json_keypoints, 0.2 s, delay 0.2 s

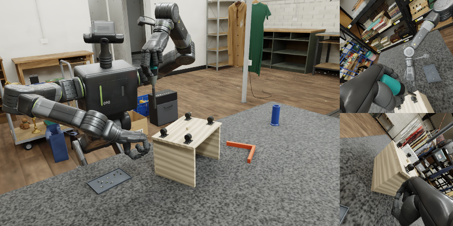R 588 -112 116, 22 22 -95, 6 97 24, 0, tips 18 39 106, 19 52 108, 6 44 67, -10 42 59, -21 40 54. L 539 -19 408, -1 1 -100, -46 89 1, 29, tips 16 -23 124, 24 -67 125, 6 -67 125, -10 -43 56, -22 -42 51. Base. Camera 1336 -492 600, -77 53 -35, 57 82 -4
{"right": {"points": [562.2, -138.2, 230.7, 587.8, -121.9, 114.1, 589.1, -102.5, 118.8], "thumb": [17.9, 39.4, 106.4], "index": [19.1, 52.1, 107.6], "middle": [6.3, 43.6, 66.8], "ring": [-10.4, 41.7, 59.1], "little": [-21.5, 40.4, 53.7]}, "left": {"points": [540.0, -19.8, 527.8, 527.4, 2.7, 408.1, 550.1, -40.7, 407.6], "thumb": [15.5, -22.6, 124.4], "index": [23.6, -66.6, 125.2], "middle": [6.0, -66.6, 124.9], "ring": [-10.0, -42.5, 56.0], "little": [-21.6, -41.5, 51.1]}, "base": [0.0, 0.0, 0.000]}

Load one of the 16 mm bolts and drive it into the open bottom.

{"right": {"points": [496.5, -155.5, 268.1, 563.1, -110.3, 178.5, 556.4, -92.5, 184.8], "thumb": [18.1, 40.8, 106.0], "index": [20.0, 49.4, 105.9], "middle": [6.2, 43.6, 67.3], "ring": [-10.6, 41.9, 58.9], "little": [-20.9, 39.8, 54.2]}, "left": {"points": [538.2, -26.3, 530.9, 530.3, -10.7, 410.9, 544.5, -41.9, 410.8], "thumb": [18.6, -49.7, 116.4], "index": [21.4, -52.0, 120.4], "middle": [6.2, -55.0, 120.7], "ring": [-10.1, -42.0, 56.2], "little": [-21.0, -40.8, 51.4]}}
